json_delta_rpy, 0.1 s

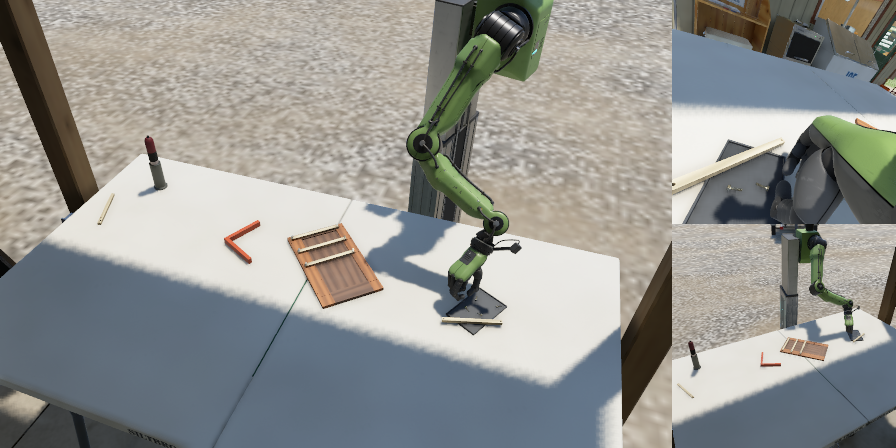R 249 -545 34, 15 -12 -98, -42 -91 5, 2, tips 18 35 106, 18 59 108, 7 43 74, -10 40 66. Base. Camera 594 -1592 1197, -46 61 -65, 80 59 -1

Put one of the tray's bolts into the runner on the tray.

{"arm": {"grip": 0.01}}
